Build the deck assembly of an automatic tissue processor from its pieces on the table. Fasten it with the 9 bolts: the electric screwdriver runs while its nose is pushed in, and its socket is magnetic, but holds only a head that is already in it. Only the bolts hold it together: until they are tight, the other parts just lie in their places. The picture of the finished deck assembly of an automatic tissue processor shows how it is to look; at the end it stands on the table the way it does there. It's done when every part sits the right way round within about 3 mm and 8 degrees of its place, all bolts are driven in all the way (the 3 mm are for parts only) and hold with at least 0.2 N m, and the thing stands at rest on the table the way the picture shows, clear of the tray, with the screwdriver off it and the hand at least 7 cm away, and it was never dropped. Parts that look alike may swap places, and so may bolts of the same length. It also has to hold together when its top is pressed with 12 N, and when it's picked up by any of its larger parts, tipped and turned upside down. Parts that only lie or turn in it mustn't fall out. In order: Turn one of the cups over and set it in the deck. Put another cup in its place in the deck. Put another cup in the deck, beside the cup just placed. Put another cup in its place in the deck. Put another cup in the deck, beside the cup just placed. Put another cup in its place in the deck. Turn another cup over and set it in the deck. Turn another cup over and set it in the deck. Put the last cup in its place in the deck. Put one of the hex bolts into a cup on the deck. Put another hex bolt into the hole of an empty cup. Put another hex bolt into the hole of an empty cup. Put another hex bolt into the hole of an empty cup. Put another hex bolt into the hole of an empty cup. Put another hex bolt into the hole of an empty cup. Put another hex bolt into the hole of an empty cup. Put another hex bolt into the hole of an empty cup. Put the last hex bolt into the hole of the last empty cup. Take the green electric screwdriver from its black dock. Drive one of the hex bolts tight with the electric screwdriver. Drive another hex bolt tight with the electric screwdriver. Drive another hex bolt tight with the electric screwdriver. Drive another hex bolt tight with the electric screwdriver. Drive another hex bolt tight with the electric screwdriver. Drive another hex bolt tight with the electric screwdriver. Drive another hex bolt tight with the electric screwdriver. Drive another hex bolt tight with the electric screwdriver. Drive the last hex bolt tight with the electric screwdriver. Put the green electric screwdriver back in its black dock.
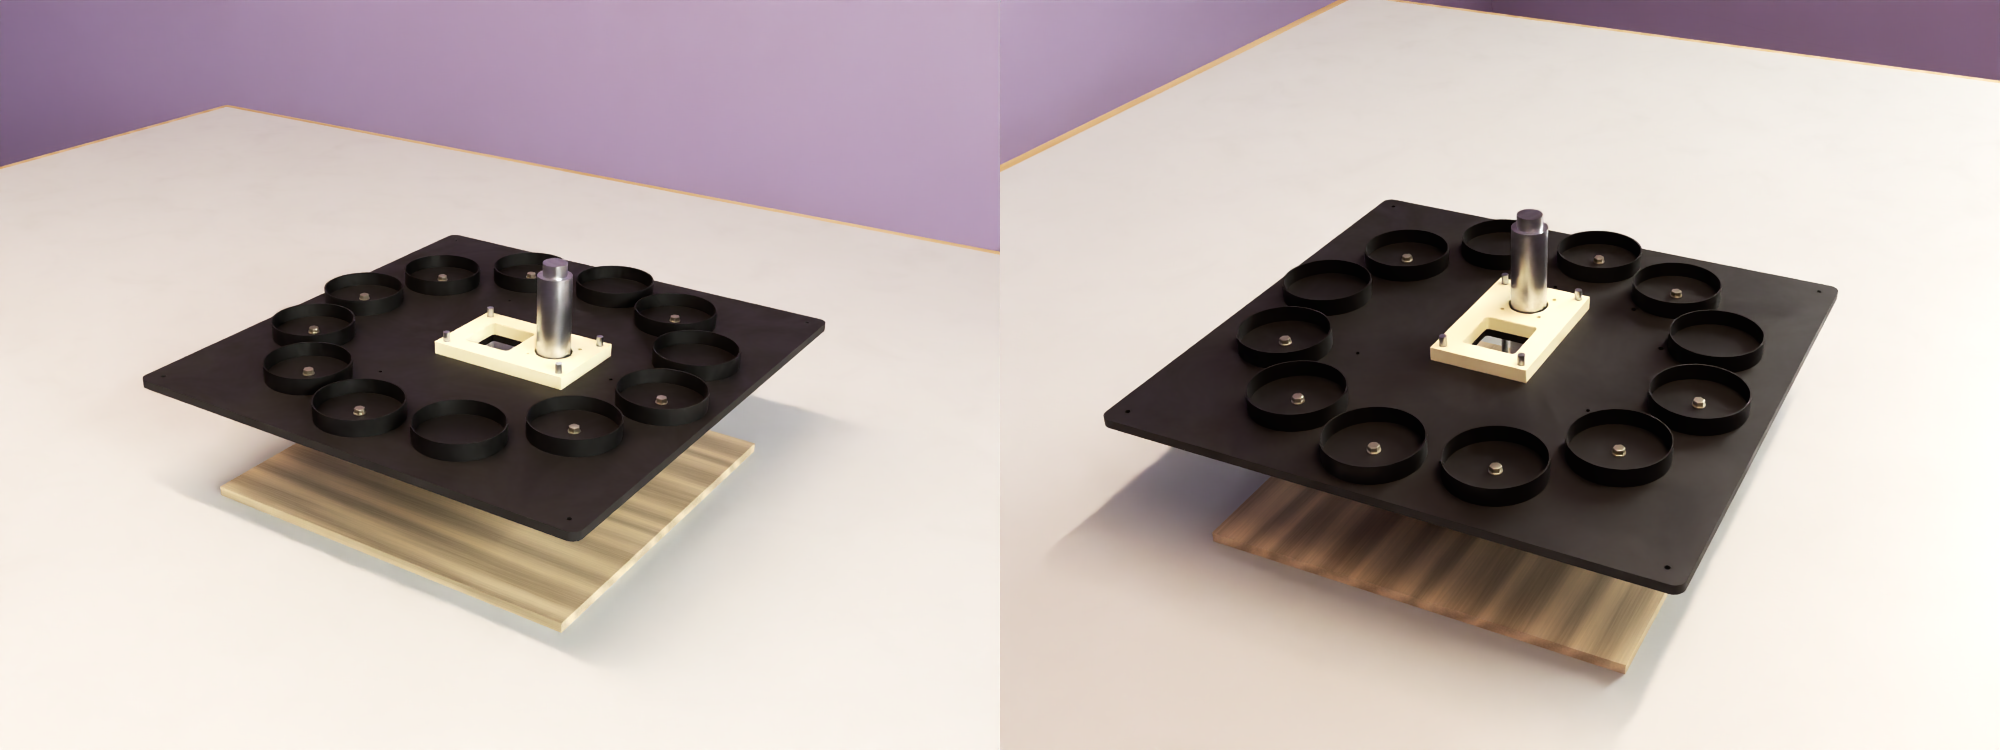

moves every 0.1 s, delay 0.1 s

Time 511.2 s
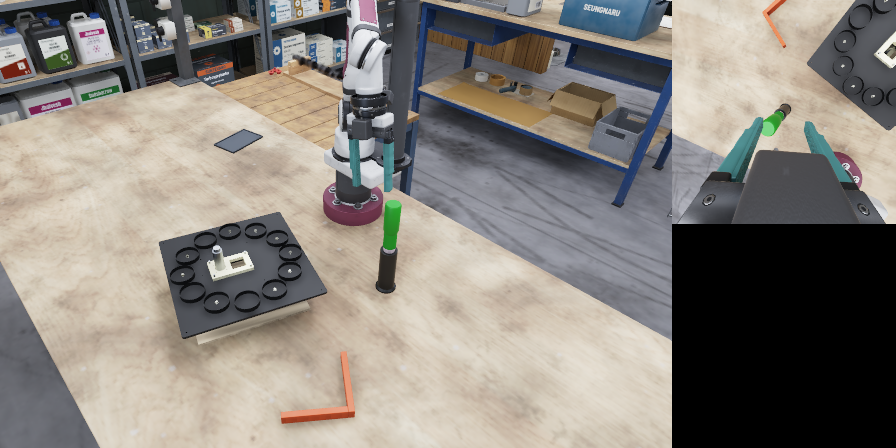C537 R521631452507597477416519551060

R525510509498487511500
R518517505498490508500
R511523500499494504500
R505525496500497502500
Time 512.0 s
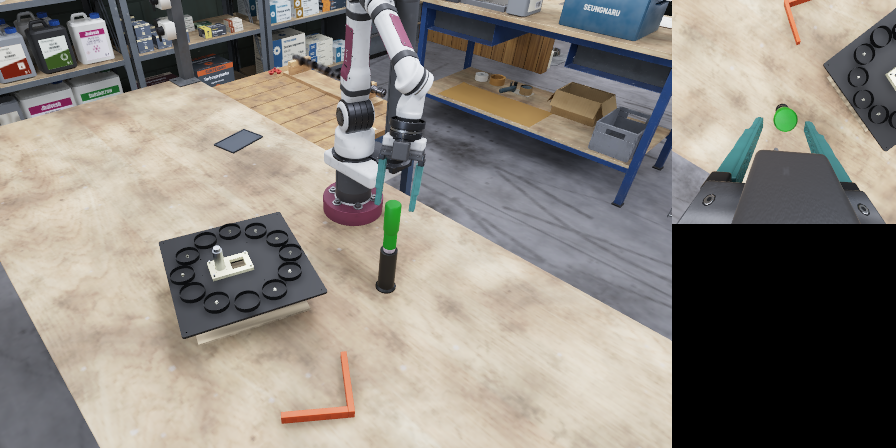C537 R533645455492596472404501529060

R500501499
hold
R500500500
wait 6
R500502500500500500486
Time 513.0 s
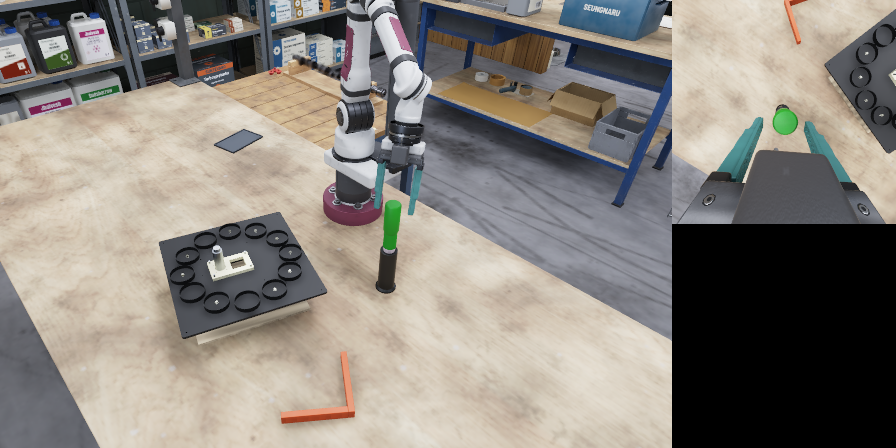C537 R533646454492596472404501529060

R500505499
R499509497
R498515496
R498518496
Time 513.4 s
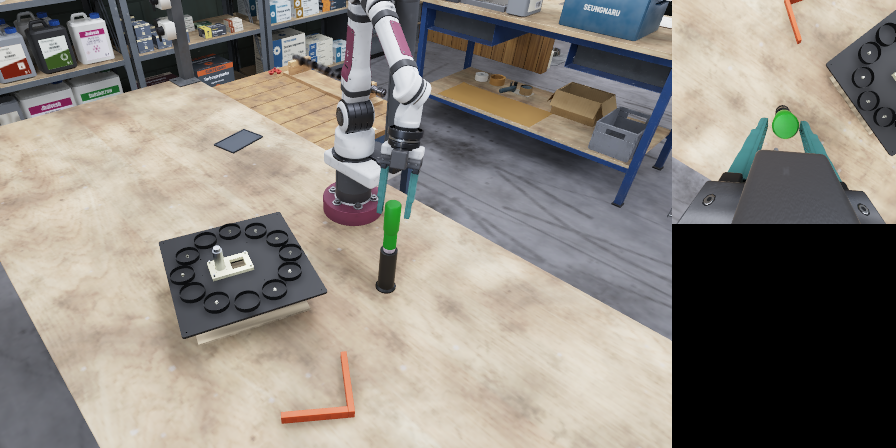C537 R533648454492596472404501529046

R498519496
R498517496499500499500
R499512497
R500507498500500500460
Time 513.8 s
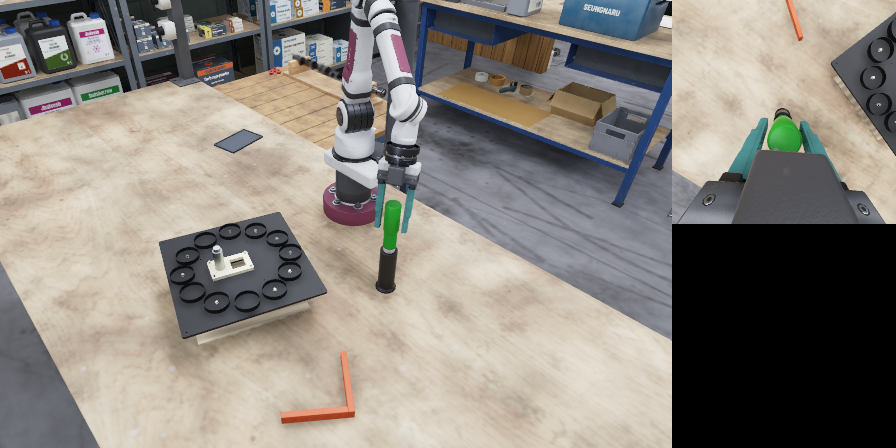C537 R532657452493596472404502529046

R500503499500500500460
R500500500499500500460
R500500500499500500490
R500500500500500500490
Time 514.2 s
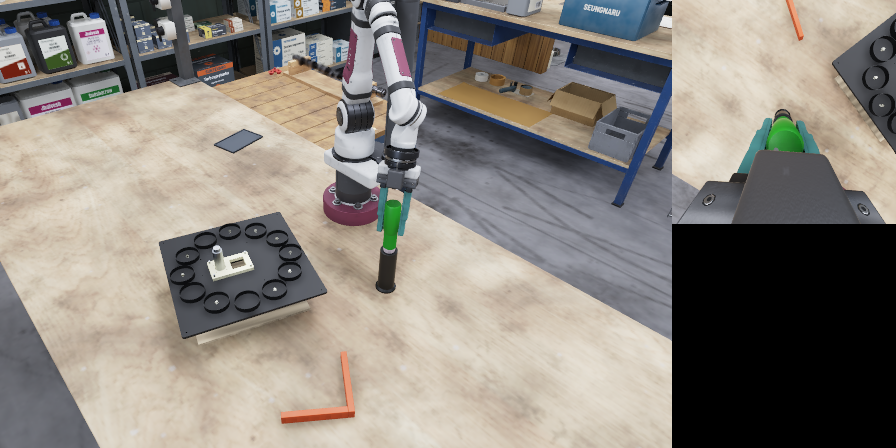C537 R532658451493596471404502529034

R500500499500500500490
hold
hold
hold
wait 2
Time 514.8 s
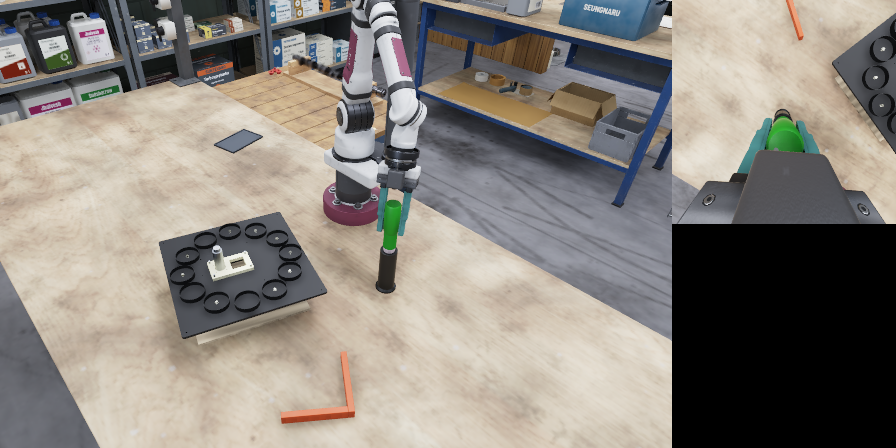C537 R532658451493596472404501529034

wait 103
R500499500
R500498500
R500493500
R500488500
R500481500
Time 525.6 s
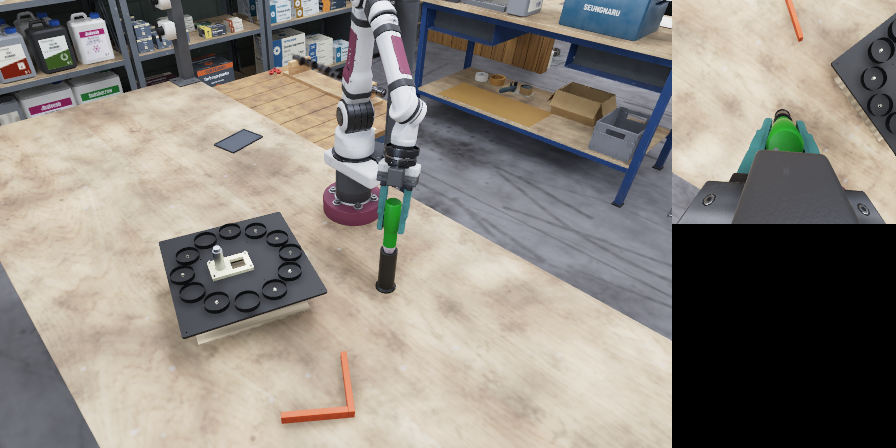C537 R532656451493596471404502529034

R500477500
R500474499
R500473500
R500472500
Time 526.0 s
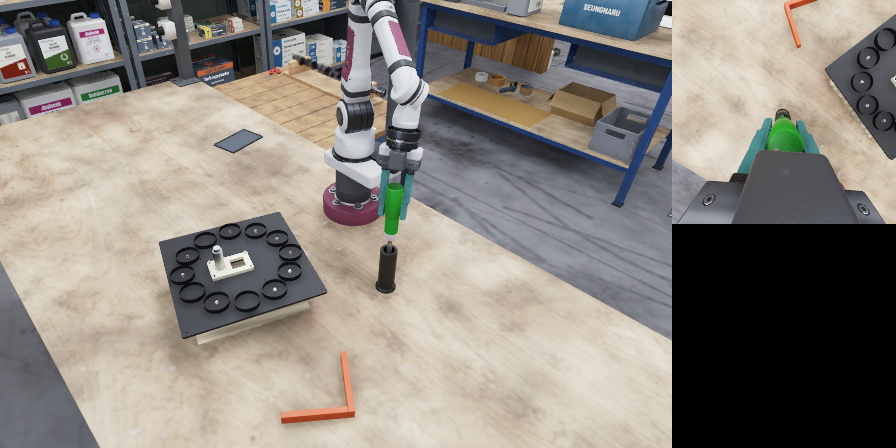C537 R532646451493596471404502529034

R500472499
R500472499
R498473499500500500500
R491478498500501500500
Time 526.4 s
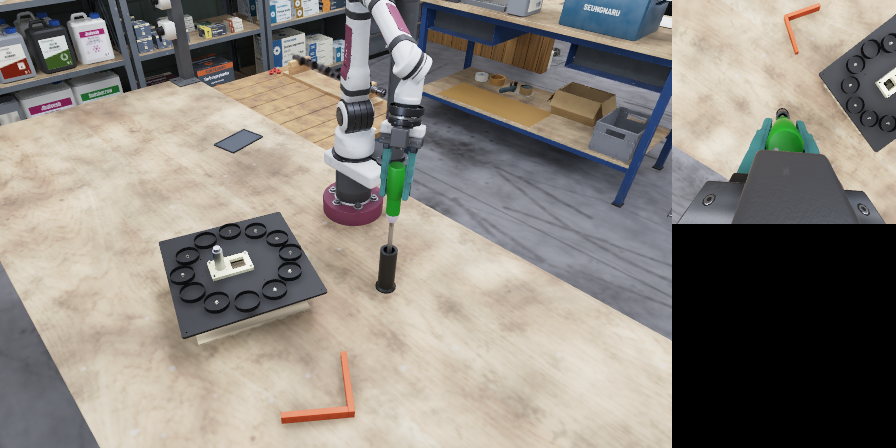C537 R532634451493596472404502529034

R481483496500504500500
R468491493500506500500
R457497491500508501500
R452500490500509501500
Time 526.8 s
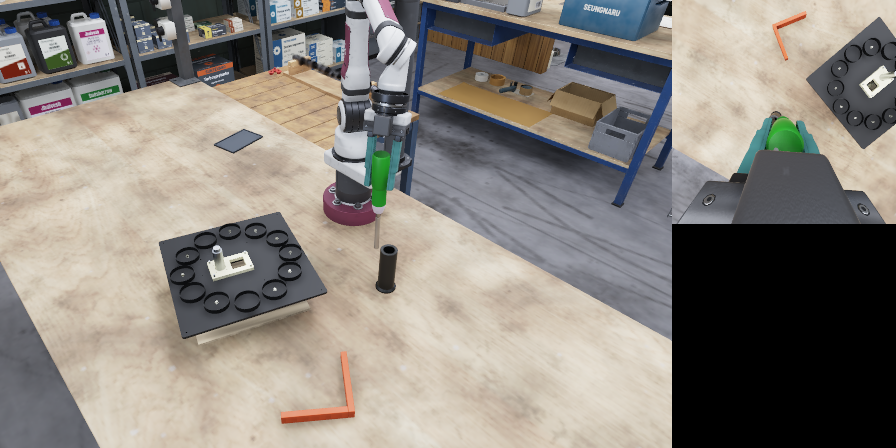C537 R522629449493596473406503535034

R450501490500510501500
R449502491499510501500
R448502491499510502500
R449502490500510502500
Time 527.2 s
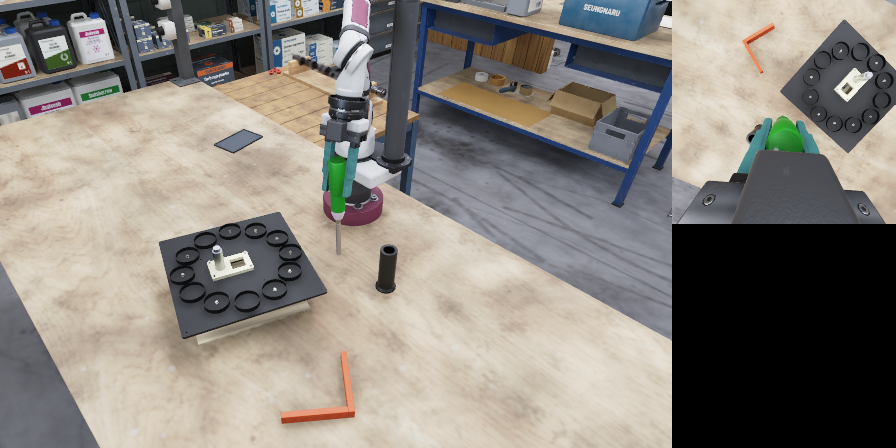C537 R500629444489596473412503548034

R451504490500510502500
R458508492500508501500
R467511494500506501500
R480510496
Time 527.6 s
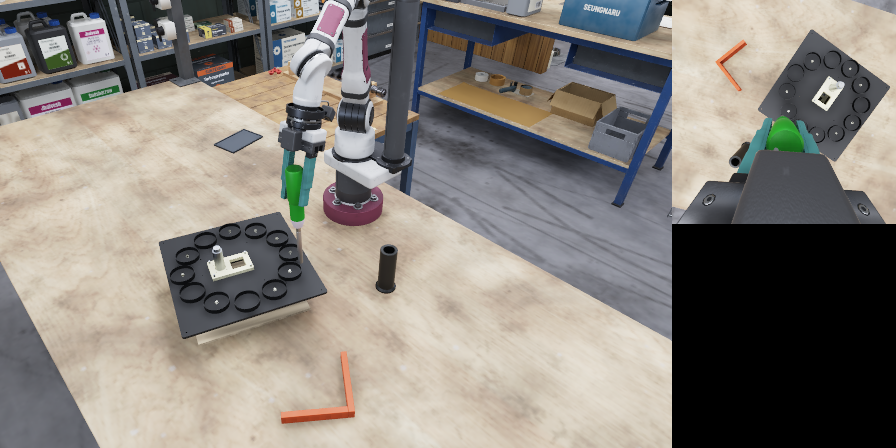C537 R483631441486596475418503558034

R491507499500502501500
R498503500
R500501500
hold
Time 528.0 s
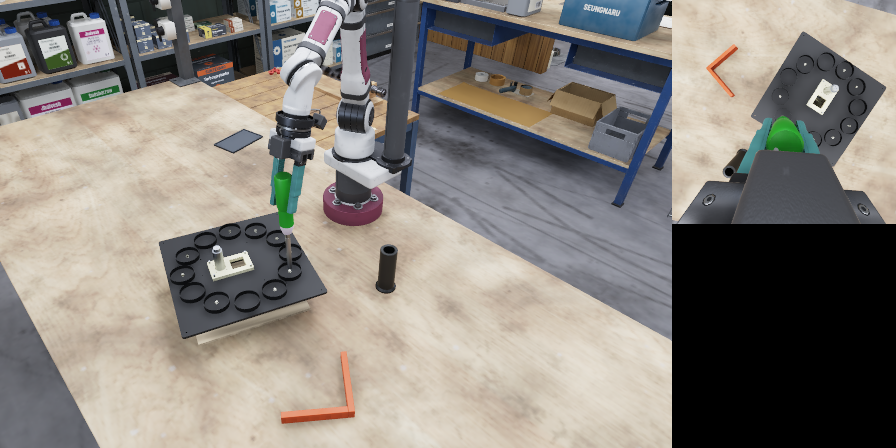C537 R477635440484596476421502561034

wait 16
R499499500
R499500501
R499501501
R499501501
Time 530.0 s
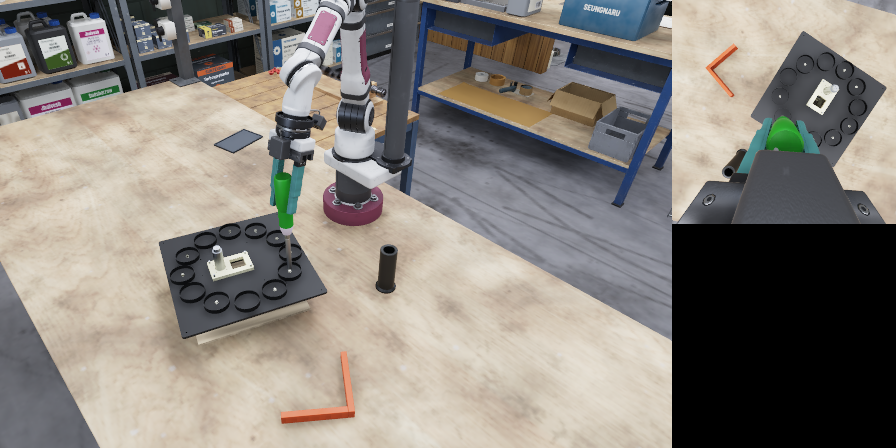C537 R477635440484596476421502561034

R500502500
R500502500
R500502500
R500502500
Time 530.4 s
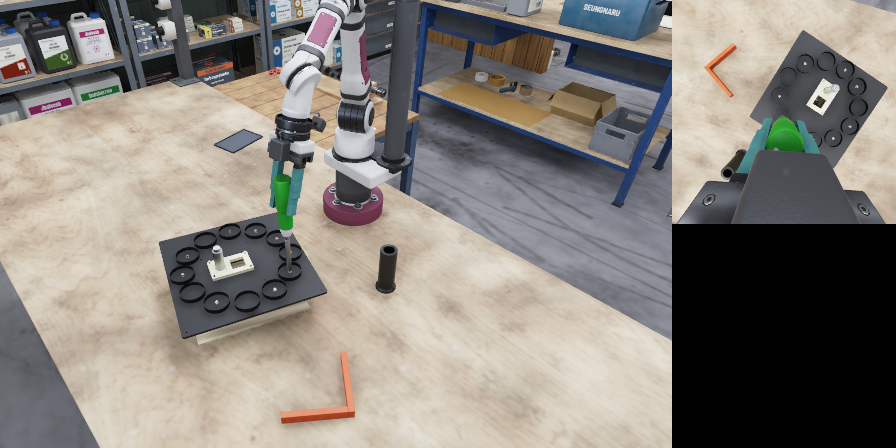C537 R477636440484596476421502561034

R500501500
R500500500
R500500500
hold
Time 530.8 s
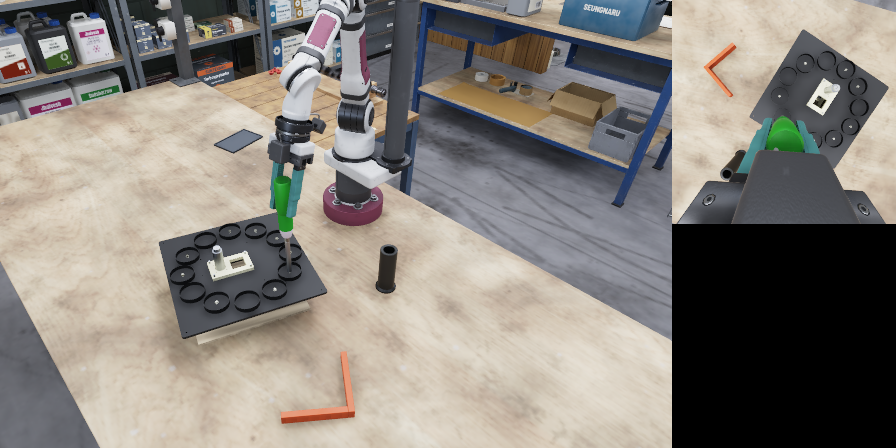C537 R477637440484596476421502561034

R500500501
R500501501
R500503500
R500504500
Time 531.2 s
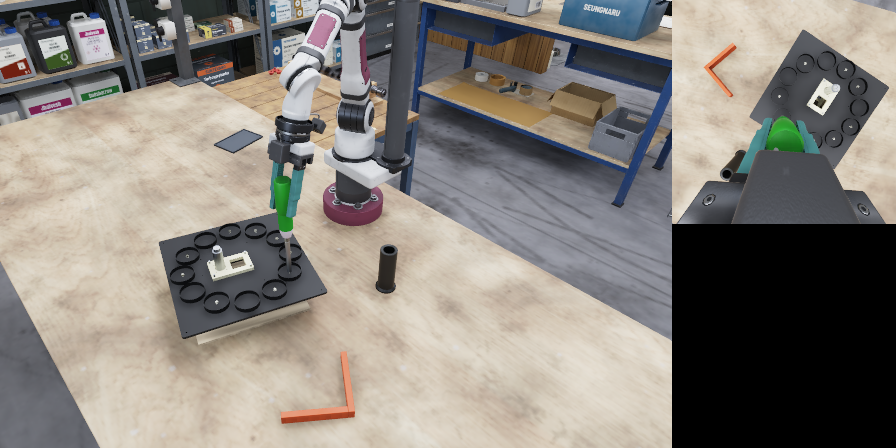C537 R477637440484596476421502561034

R500504500
R500504500
R500504501
R500504501
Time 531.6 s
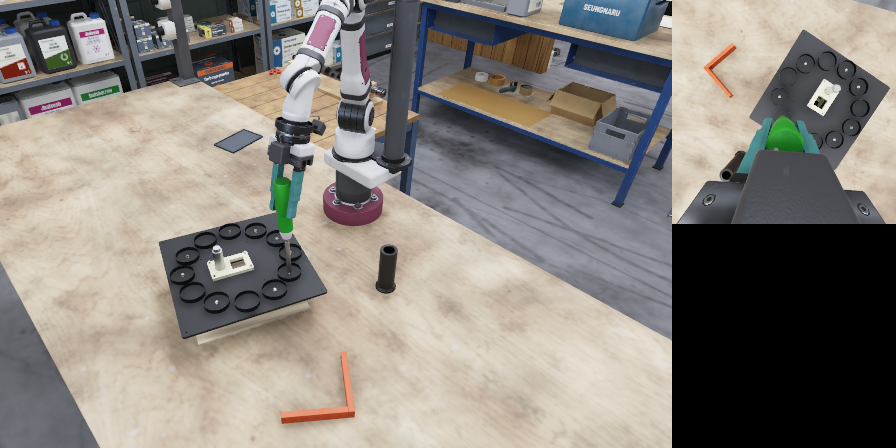C537 R476638440483595475421502561034

hold
R501504500
R500505500
R501504500
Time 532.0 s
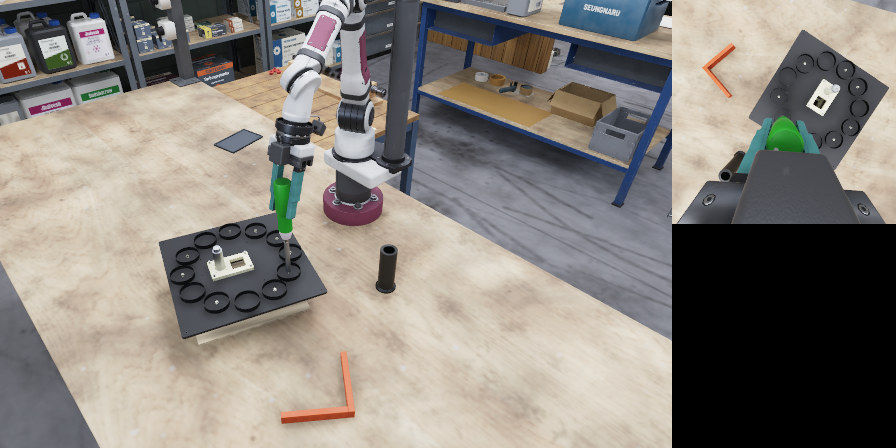C537 R476638440483596476421501561034

hold
hold
R501504500
hold
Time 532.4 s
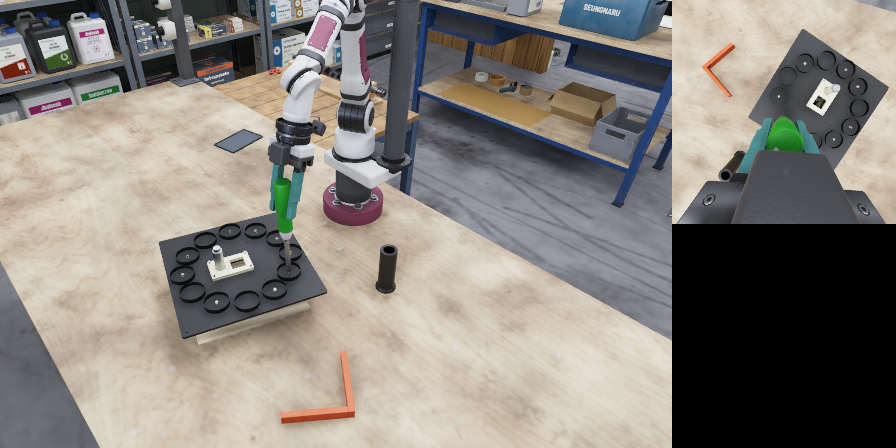C537 R476638440483596476421501561034

hold
R501505500
hold
hold
